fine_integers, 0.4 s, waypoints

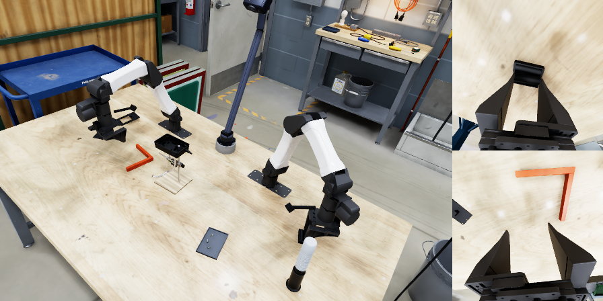R 398 -296 115, -4 1 -100, -2 100 1, 75. L 221 558 34, 5 2 -100, -89 -46 -6, 48. Camera 1019 725 921, -65 -46 -60, -63 77 9
39819,-29620,11526,317,-30983,-221,7500,22086,55775,3391,-26417,16107,-488,4761

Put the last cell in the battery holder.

39815,-29609,11524,320,-30982,-222,7500,22171,55758,2804,-26739,16310,-203,4323
